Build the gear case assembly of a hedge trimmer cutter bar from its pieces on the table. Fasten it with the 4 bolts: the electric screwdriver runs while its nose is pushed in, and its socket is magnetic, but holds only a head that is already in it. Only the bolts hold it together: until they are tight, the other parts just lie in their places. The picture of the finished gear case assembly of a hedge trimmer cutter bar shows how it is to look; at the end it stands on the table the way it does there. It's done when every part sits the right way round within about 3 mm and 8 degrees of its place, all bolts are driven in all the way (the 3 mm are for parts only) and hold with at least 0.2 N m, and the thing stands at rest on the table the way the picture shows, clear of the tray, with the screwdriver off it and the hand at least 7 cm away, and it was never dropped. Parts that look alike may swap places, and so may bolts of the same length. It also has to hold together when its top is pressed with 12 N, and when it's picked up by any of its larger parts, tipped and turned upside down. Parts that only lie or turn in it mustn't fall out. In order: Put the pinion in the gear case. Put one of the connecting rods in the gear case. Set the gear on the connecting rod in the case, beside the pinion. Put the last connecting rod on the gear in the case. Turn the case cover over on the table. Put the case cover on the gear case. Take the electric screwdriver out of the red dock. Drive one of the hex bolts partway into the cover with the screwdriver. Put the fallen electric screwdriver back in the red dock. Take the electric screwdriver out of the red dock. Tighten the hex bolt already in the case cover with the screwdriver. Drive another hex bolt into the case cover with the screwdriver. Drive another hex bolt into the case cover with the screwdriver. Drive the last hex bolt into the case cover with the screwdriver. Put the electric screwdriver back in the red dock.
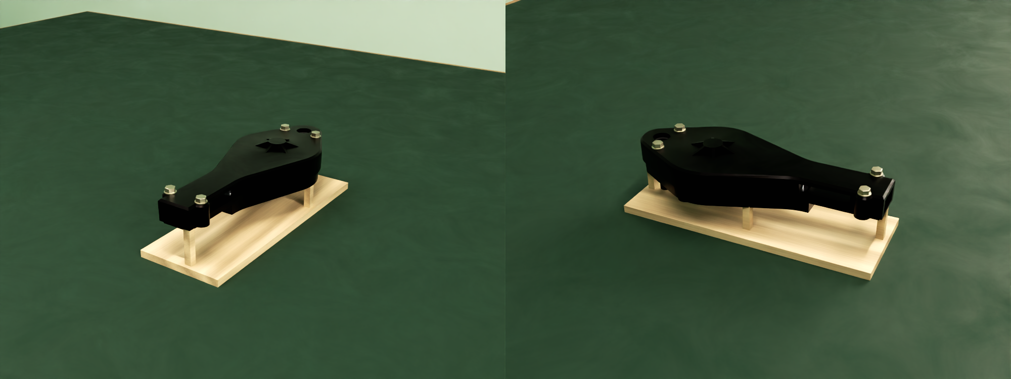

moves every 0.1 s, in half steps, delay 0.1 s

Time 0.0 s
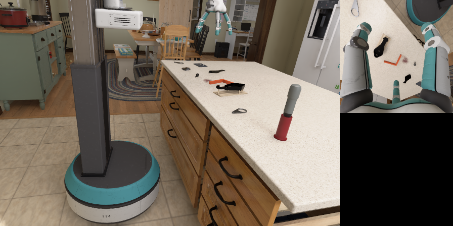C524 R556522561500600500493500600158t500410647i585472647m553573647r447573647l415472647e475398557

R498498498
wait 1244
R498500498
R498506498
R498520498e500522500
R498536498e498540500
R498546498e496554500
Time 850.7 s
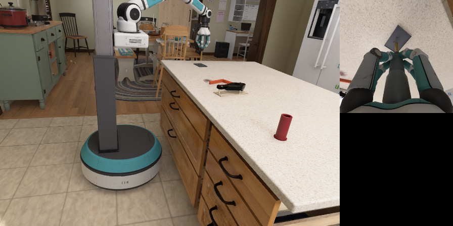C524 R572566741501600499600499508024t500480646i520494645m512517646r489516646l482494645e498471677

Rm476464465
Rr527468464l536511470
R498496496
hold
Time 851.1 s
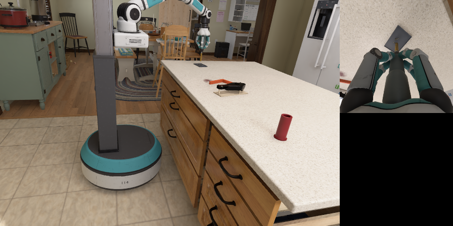C524 R572567741501600499600499508024t500480646i520494645m512517646r489516646l482494645e498471677

hold
hold
hold
hold
Rr526467464
Rt501527483
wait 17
Rm477464465
hold
hold
hold
hold
hold
hold
Rt501526483
Rt501526483
Rt501526483
hold
hold
Rt501526483m476464465
Rt501526483
Rt501526483
Rt501526483
R494502498t501526483
R488512499t501526483
R486520501t501526483
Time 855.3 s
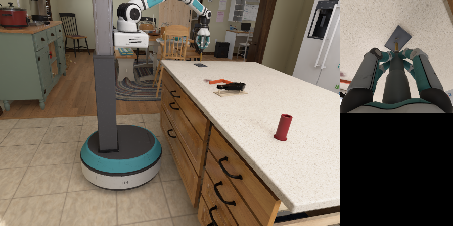C524 R571568741501600499600499508024t500480646i520494645m512517646r489516646l482494645e498471677

R486520501t501526483l536511471
R488516501t501526483i461518462
R494508500t501526483
R498502498t501526483
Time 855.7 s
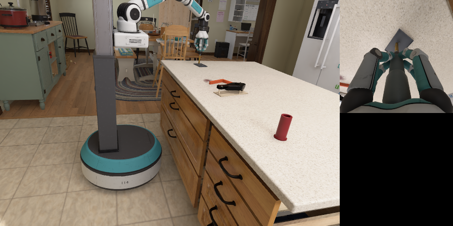C524 R569573741501600499600499508024t500480646i520494645m512517646r489516646l482494645e498472678

R498502496t501526483
R498502496t501526483
R498502496t501526483
R500498498500504500500t501526483
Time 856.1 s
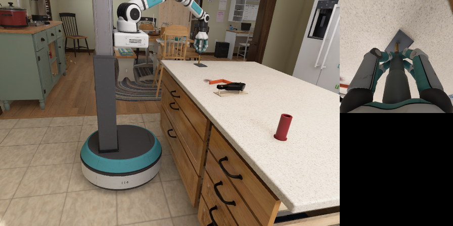C524 R568574741501600499600499508024t500480646i520494645m512517646r489516646l482494645e498472678

R502498498500510500500t501526483
R506498500500526500500t501526483
R510498501500548500500t501526483
R514498505500564500500t501526483
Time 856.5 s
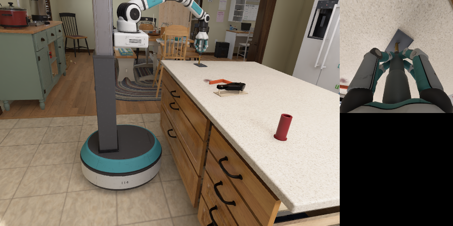C524 R570574742500600499600500493024t500480646i520494645m512517646r489516646l482494645e499475679

R516498505502572500500t501526483
R516498505502574500500t501526483
R514496505500574498500t501526483l535511471
R510496505500560498500t501526483
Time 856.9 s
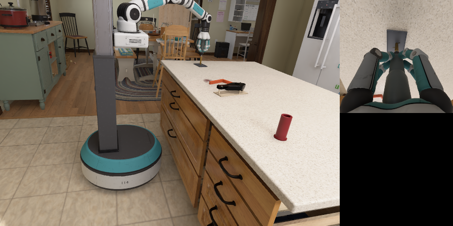C524 R573574743499600499582500442024t500480646i520494645m512517646r489516646l482494645e501480679

R506496504500540500500t501526483
R504492502500522500500t501526483
R500488500t501526483
R498478498t501526483
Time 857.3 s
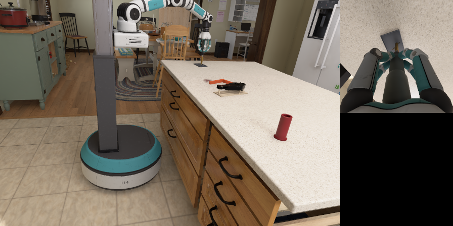C524 R575574744499600499563500423024t500480646i520494645m512517646r489516646l482494645e501482680

R498472498t501526483
R500478498t501526483
Rt501526483
R498494496t501526483
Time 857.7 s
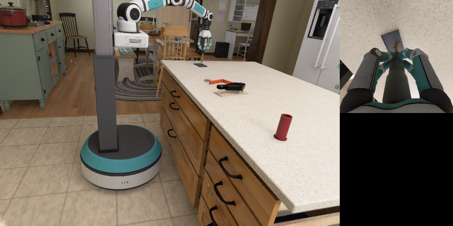C524 R575570745500600499564500423024t500480646i520494645m512517646r489516646l482494645e501481680

Rt501526483
Rt501526483
Rt501526483r527467463
Rt501526483
Rt501526483
Rt501526483
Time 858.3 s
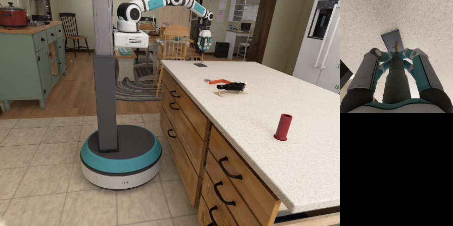C524 R575570744500600499564500423024t500480646i520494645m512517646r489516646l482494645e501481680

R496496496498494496500t501526483
R492496496492484492500t501526483
R484496495483466489500t501526483
R478498493473450485500t501526483
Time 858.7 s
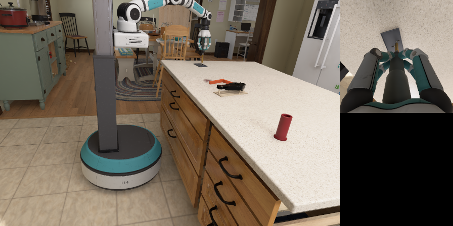C524 R574570744505600493573491433024t500480646i520494645m512517646r489516646l482494645e499479681

R474498493467440482500t501526483m476465465
R472496494463436482500t501526483
R471496492459434484500t501526483
R471498492455434486500t501526483m476464464
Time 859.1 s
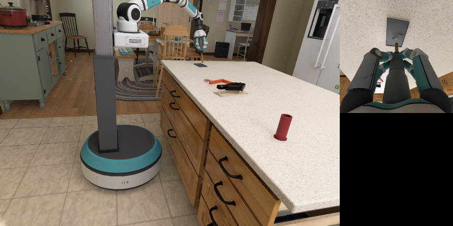C524 R569570742525593473592469479024t500480646i520494645m512517646r489516646l482494645e491475686

R471500492453434489500t501526483
R471502490452432493500t501526483m476464465
R471500488450432493500t501526483
R471498488448434495500t501526483
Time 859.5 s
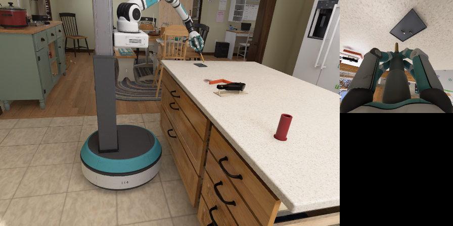C524 R564571740549578461586466539024t500480646i520494645m512517646r489516646l482494645e483471691

R469498488448436497500t501526483
R471498488446438497500t501526483
R473498487446440497500t501526483
R473500487446440499500t501526483
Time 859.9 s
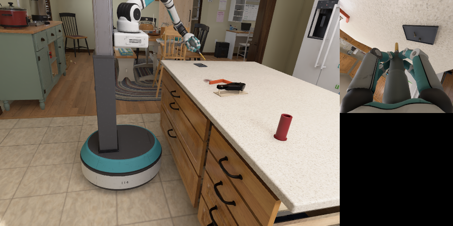C524 R559571738570560461555490583024t500480646i520494645m512517646r489516646l482494645e476468693

R475500487446442499500t501526483
R475500485446446499500t501526483l535510472
R475500485448448499500t501526483
R477498485448448499500t501526483
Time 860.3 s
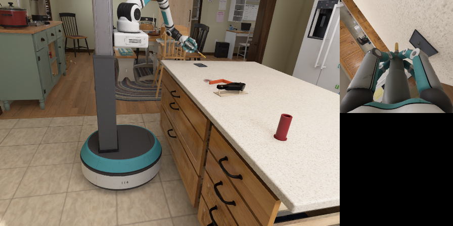C524 R554571736585546473515528595024t500480646i520494645m512517646r489516646l482494645e472464693

R475498485448450499500t501526483
R475498485448452499500t501526483
R477498485448452499500t501526483
R479498485450452497500t501526483
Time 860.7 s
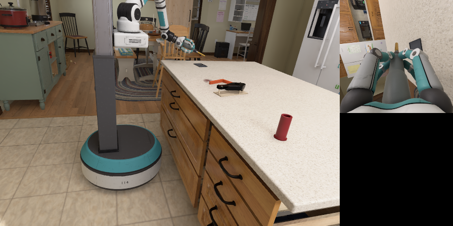C524 R549571733592538490482563576024t500480646i520494645m512517646r489516646l482494645e469460691

R479498487450452497500t501526483
R477500487450454497500t501526483i461517461l535511472
R477500487452454495500t501526483
R477500485452452495500t501526483i461517462
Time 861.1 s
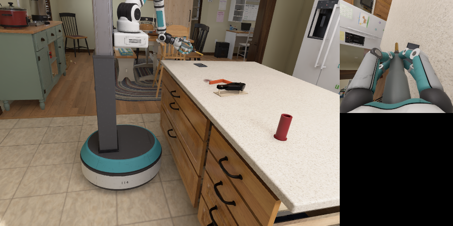C524 R545572732593535511464586536024t500480646i520494645m512517646r489516646l482495645e469456688

R477496485452452493500t501526483
R475496483454452493500t501526483
R477520485460458492500t501526483
R481552487469466492500t501526483
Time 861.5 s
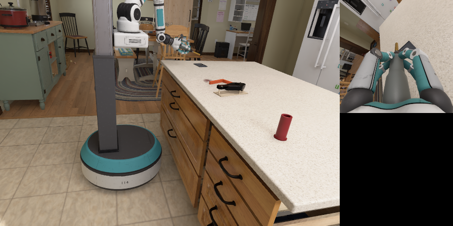C524 R540574730588537530464593491024t500480646i520494645m512517646r489516646l482495645e470453684

R492570494482478493500t501526483
R502570502t501526483m476464464
R510550505t501526483
R516524505t501526483
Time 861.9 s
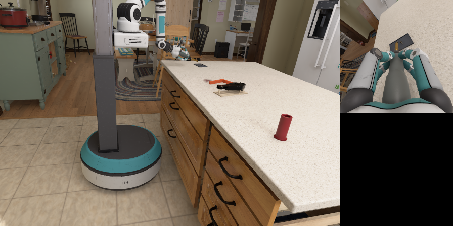C524 R540588730586537536468593480024t500480646i520494645m512517646r489516646l482495645e476465691

R514506501t501526483m476464465
Rt501526483
Rt501526483
Rt501526483
Rt501526483l535510472
